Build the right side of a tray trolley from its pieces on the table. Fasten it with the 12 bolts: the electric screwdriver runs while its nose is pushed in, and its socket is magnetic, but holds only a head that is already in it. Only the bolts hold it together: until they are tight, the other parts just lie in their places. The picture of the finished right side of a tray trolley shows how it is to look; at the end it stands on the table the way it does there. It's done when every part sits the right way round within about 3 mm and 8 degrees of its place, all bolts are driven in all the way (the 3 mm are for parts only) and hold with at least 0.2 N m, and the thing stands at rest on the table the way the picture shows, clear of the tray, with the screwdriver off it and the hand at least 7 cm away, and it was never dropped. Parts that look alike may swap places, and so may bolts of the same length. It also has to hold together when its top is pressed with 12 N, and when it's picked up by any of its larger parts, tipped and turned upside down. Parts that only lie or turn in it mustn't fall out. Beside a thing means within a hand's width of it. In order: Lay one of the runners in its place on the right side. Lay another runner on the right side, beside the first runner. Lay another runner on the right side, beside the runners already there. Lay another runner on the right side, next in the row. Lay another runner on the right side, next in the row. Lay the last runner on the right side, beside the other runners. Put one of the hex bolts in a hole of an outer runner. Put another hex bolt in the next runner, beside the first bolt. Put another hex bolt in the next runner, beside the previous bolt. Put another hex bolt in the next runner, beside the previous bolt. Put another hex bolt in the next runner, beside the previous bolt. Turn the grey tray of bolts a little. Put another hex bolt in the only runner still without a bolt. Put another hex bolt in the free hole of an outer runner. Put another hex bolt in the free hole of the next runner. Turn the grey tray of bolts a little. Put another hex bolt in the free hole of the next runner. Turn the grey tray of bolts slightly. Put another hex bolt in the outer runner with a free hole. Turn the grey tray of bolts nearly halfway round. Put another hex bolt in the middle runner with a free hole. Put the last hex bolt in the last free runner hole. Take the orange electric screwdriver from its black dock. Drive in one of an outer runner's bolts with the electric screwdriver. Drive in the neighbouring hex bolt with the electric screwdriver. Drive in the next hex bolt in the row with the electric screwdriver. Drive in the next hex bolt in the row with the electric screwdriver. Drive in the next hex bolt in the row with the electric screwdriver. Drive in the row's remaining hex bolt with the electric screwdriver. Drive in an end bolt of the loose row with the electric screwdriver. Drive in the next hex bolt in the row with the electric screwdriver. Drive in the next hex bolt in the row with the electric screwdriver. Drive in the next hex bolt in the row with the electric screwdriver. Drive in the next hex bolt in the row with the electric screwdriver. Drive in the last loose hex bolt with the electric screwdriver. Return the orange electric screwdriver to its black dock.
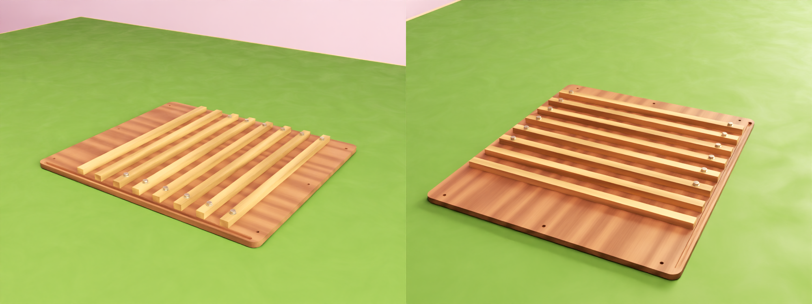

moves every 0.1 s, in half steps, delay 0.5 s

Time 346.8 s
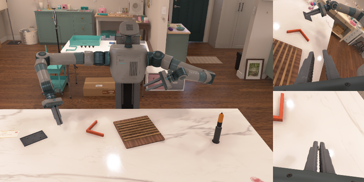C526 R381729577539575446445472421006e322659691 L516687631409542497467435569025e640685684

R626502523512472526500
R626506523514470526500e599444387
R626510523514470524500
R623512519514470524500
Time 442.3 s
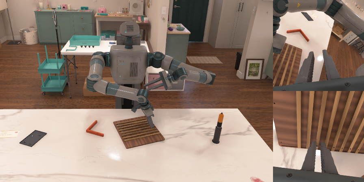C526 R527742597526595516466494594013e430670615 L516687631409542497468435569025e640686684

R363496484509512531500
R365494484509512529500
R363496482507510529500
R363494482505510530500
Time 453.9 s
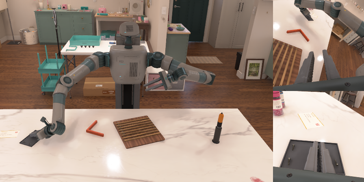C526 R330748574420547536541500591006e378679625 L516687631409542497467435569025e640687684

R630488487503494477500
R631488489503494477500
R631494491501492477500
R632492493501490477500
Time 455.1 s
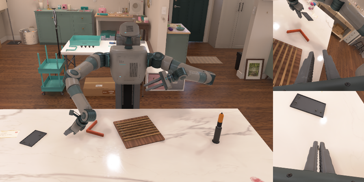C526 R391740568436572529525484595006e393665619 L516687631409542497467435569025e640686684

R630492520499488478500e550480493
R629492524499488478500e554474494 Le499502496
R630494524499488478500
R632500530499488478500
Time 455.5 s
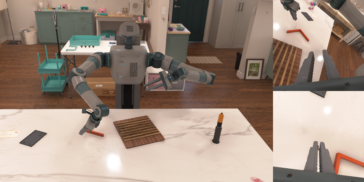C526 R416739568445580525516481597006e403661617 L516687631409542497467435569025e640687684

R630498532499488478500
R629498536497486478500
R628500539497486478500
R626500541497486478500
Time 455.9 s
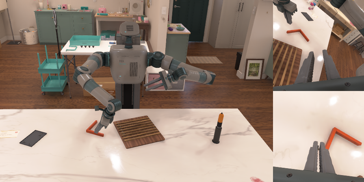C526 R440738572454587520506480598006e411657616 L516687631409542497468435569025e640686684

R624500541497486478500
R623498544495486479500
R621500546495488479500
R620500549495486479500
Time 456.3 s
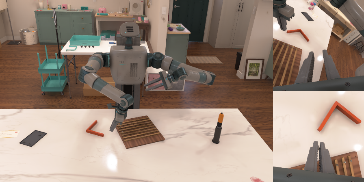C526 R464738577464592516495481598006e420656615 L516687631409542497467435569025e640687683

R620500551496486480500
R619498555496486480500
R620498559494486481500
R609502557494488481500
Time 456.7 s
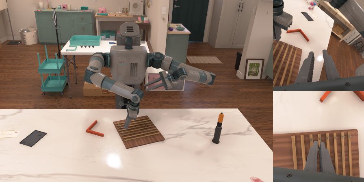C526 R487738585475596511484485597006e428657615 L516687631409542497467435569025e640687683

R598506554494488483500
R577512542497490486500
R559516532497492488500
R537520518
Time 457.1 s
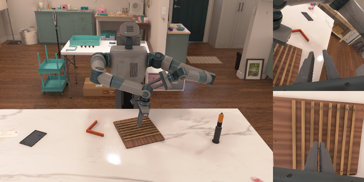C526 R509738594486599507474490596006e437657616 L516687631409542497468435569025e640687683

R519522512
R507518505
R500514502500500498500
hold
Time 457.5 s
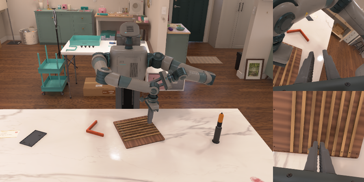C526 R526740603495600503466496594006e447659617 L516687631409542497468435569025e640687683

hold
hold
R498498502
hold
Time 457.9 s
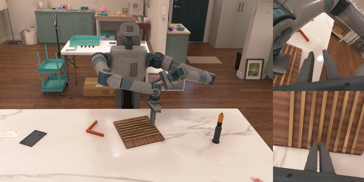C526 R530744605497600502465497594006e449662618 L516687631409542497467435569025e640687683

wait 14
R497502503
R497506503
R495508503
R496506501
R496504501
R498504502
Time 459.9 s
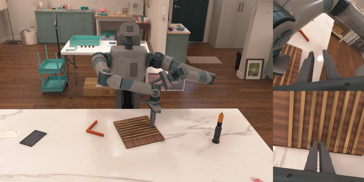C526 R531745605498600502465497594006e449662618 L516687631409542497467435569025e640687683

hold
R501502504
R500504502502500491500
R498506502508500480500
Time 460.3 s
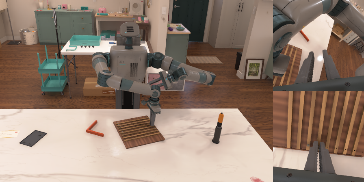C526 R530746605498600502465497594006e449663617 L516687631409542497467435569025e640687683

R494504501513500468500
R494504501514500464500e421538487
R494504501513500468500
R496502501512500473500
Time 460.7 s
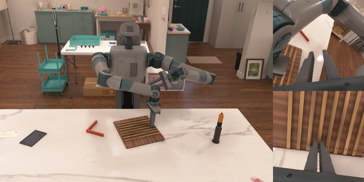C526 R530747605498600502465497594006e449663617 L516687631409542497467435569025e640687683

R497500503508500480500
hold
hold
hold
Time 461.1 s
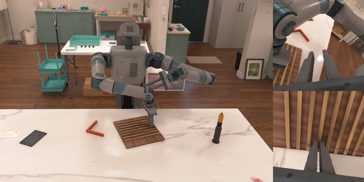C526 R530748605517598509465497594006e438668615 L516687631409542497467435569025e640687683

hold
hold
hold
hold
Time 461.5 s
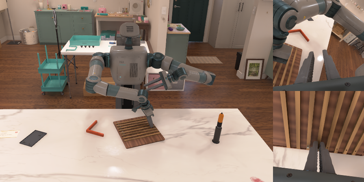C526 R530748605528595514465497593006e429673615 L516687631409542497467435569025e640687683

hold
hold
hold
hold
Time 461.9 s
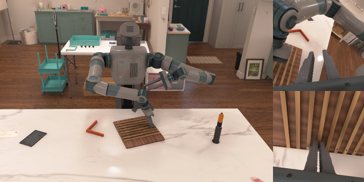C526 R530748605528595514465497593006e429673615 L516687631409542497467435569025e640687683

hold
hold
hold
hold
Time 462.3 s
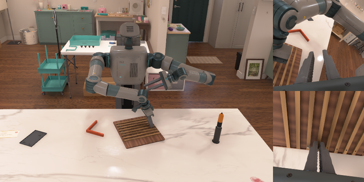C526 R530748605528595514465497593006e429673615 L516687631409542497467435569025e640687683

hold
hold
hold
hold
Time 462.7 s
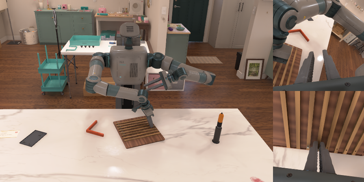C526 R530748605528595514465497593006e429673615 L516687631409542497467435569025e640687683

hold
hold
hold
hold
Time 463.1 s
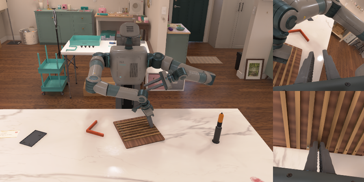C526 R530748605528595514465497593006e429673615 L516687631409542497467435569025e640687683

hold
hold
hold
hold
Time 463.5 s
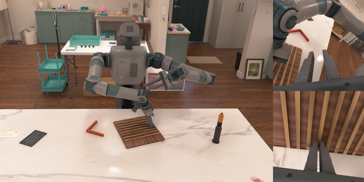C526 R530748605528595514465497593006e429673615 L516687631409542497467435569025e640687683

hold
hold
R498500502500498500515
R498500502500498500507
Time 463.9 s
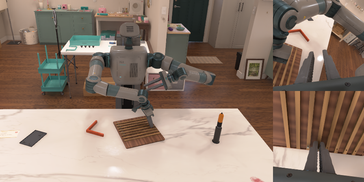C526 R530748605528595514465497593006e429673615 L516687631409542497467435569025e640687683

hold
hold
R498494502
R496490501
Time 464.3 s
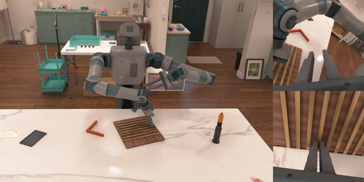C526 R530748605528595514465497593006e429673615 L516687631409542497467435569025e640687683

R496482501
R493474497
R482464492500498500500
R465460483498496500500
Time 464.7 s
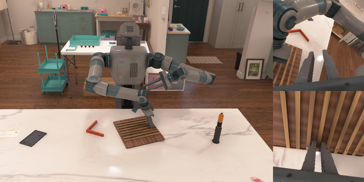C526 R530749605527595514464497593013e429673615 L516687631409542497467435569025e640687683

R444460472496494501540
R425466458497490503540
R410472447497488503540
R398478441495486503540
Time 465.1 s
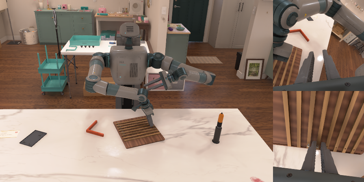C526 R529745604527595514464497593013e428672615 L516687631409542497467435569025e640687683

R391482443495486503540
R384484442493486504527
R378484444493486504500
R375484446493486504500
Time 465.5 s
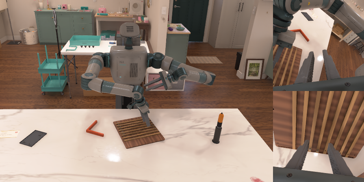C526 R519739598526596513459498591062e421668615 L516687631409542497467435569025e640687683

R374484451495486503500
R377484454495484503500
R377486456495484505500
R378486458495484505500
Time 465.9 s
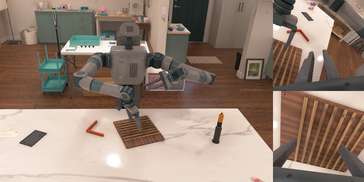C526 R499736587523597512451501587118e408666616 L516687631409542497467435569025e640687683

R374486461493486506500
R373484465493486504500
R374486469495484503500
R373490472495484505500
